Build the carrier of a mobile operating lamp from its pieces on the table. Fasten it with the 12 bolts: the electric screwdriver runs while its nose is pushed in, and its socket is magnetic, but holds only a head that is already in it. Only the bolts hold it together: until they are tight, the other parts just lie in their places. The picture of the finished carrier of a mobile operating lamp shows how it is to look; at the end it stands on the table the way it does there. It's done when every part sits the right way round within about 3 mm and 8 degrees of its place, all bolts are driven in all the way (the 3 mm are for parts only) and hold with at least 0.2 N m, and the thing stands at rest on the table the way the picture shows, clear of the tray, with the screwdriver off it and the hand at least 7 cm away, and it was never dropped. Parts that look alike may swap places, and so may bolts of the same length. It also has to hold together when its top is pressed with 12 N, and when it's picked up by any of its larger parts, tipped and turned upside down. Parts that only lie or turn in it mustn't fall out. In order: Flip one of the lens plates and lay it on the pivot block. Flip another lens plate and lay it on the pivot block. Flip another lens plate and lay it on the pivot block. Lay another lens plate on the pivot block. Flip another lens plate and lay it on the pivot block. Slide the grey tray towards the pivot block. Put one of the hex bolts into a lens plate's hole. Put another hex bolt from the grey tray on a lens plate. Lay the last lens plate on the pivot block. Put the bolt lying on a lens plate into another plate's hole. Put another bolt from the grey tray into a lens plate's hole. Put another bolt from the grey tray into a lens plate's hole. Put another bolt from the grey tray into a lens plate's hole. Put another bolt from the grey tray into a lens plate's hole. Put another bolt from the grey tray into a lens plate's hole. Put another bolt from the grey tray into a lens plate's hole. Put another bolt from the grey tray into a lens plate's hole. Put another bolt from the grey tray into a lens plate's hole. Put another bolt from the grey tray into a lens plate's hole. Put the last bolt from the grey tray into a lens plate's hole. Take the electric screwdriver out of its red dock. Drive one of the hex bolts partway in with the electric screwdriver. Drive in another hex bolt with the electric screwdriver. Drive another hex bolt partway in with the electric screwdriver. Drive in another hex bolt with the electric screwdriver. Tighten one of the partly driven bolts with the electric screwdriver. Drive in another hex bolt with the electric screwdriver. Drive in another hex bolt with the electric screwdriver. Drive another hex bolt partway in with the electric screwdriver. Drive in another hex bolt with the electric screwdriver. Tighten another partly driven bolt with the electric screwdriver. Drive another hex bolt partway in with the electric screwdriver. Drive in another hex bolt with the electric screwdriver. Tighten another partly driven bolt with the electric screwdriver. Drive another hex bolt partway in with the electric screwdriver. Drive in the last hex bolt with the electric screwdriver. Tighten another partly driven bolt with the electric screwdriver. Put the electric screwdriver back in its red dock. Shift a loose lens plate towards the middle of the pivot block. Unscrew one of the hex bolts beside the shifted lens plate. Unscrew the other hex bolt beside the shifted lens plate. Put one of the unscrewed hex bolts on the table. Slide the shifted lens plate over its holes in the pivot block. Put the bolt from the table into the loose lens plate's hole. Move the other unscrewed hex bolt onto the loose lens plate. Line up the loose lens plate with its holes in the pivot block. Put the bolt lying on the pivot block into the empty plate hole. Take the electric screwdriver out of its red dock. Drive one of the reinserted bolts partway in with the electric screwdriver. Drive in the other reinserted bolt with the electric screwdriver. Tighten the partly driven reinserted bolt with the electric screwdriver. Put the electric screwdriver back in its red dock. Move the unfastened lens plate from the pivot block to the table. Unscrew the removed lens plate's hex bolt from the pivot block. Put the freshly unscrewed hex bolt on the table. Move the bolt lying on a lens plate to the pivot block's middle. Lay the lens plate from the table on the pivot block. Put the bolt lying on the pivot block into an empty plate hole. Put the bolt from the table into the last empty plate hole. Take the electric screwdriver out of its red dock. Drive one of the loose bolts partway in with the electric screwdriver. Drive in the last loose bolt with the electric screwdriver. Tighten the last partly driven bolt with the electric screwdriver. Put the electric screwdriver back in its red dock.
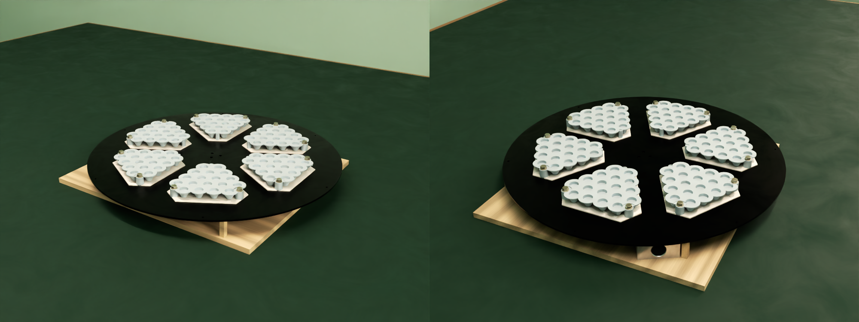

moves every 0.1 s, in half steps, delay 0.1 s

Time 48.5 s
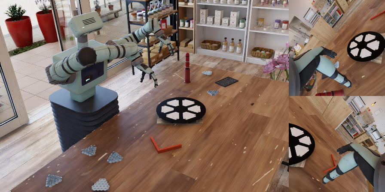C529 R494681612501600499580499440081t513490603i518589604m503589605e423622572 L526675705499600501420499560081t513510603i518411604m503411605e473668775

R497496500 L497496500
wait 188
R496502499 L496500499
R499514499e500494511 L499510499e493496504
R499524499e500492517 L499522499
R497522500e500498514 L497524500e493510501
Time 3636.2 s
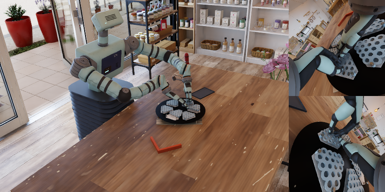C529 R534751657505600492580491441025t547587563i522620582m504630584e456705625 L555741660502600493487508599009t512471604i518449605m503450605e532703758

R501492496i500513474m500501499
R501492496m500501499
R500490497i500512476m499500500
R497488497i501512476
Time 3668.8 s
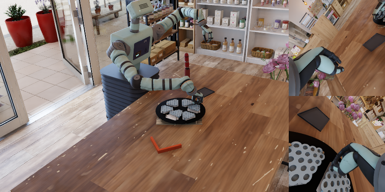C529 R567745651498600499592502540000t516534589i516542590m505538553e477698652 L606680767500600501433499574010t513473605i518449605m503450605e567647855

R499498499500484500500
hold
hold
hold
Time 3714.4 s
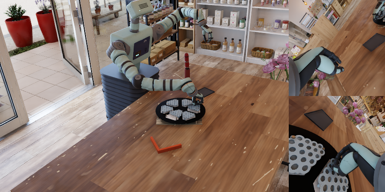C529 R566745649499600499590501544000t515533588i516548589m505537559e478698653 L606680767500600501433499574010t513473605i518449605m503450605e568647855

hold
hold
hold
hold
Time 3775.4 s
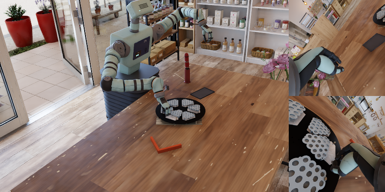C529 R517744627500600501539501408000t515530591i516546592m505536562e432693641 L605680766500600502433499574010t513473605i518449605m503450605e567647855

Rt500504500i500500499
Rt500500499i500498499
Rt500502498i500496497m500500499
Ri501495497m500500497
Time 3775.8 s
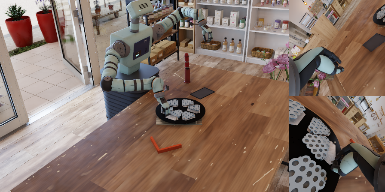C529 R517744627500600501539501408000t515531591i515546592m505536562e432693641 L605680766500600502433499574010t513473605i518449605m503450605e567647855

Rt500503498
Ri501496498m500500497
Rm500500497
Rt501503499
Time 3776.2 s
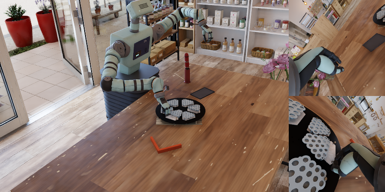C529 R517744627500600501539501408000t514531590i516545592m505537559e432693641 L605680766500600502433499574010t513473605i518449605m503450605e567647855

Rm500500498
Rm500500498
R499498501
R499498501500498500500
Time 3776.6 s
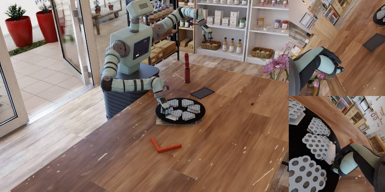C529 R517744627500600501539501408000t514531590i516545592m506537556e432693641 L605680766500600502433499574010t513473605i518449605m503450605e567647855

R499498501500488500500
R499498501500476500500
R499498501500464500500
R499498501500454500500
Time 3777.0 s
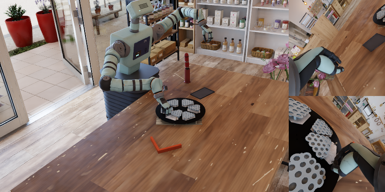C529 R517744627499600501555501416000t515531590i516545592m506537556e429692641 L605680766500600502433499574010t513473605i518449605m503450605e567647855

R499498501500448500500
R499498501500448500500
R499498501501448499500
R499498501501448499500
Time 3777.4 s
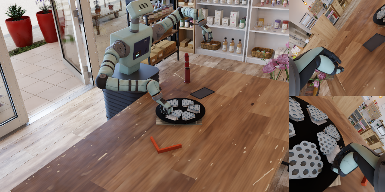C529 R517744627499600501583502444000t515531590i516545592m506537556e425688641 L605680766500600502433499574010t513473605i518449605m503450605e567647855

R499498501500448500500
R499498501500448500500
R497496500501448499500
R497496500501448499500
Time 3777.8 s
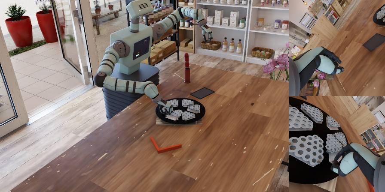C529 R516744627499600500598501481000t515531590i516545592m506537556e424685640 L605680766500600502433499574010t513473605i518449605m503450605e567647855

R497496500500448500500
R497496500500448500500t500502499
R499496501500450500500
R500496500500448500500i500496497
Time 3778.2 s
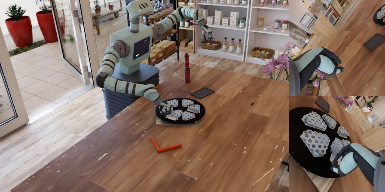C529 R516744627499600499598502520000t516532590i516545592m506537556e427687640 L605680766500600502433499574010t513473605i518449605m503450605e567647855

R500496500501448501500
R499496501501448501500i501496497
R499496501500448500500t499501500
R499496501500450500500
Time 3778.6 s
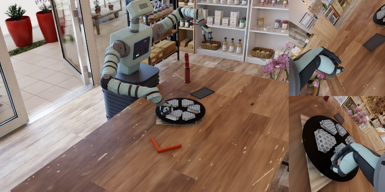C529 R515744626499600499582502557000t516532590i516545592m506537556e434691640 L605680766500600502433499574010t513473605i518449605m503450605e567647855

R499496501500460500500
R499496501500472500500
R499496501501486501500
hold
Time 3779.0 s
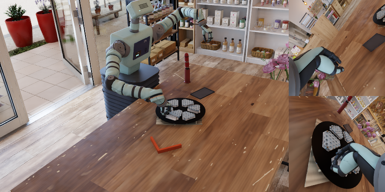C529 R515744626499600499568501573000t516531590i516544592m506537556e439692640 L605680766500600502433499574010t513473605i518449605m503450605e567647855

hold
hold
Ri500495497
hold
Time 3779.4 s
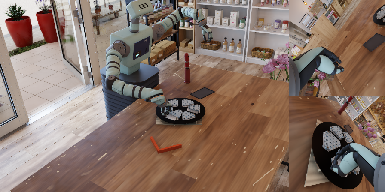C529 R515744626499600499568501574000t516531590i516544592m506537556e440692640 L605680766500600502433499574010t513473605i518449605m503450605e567647855

hold
hold
R501496501t499502500
hold
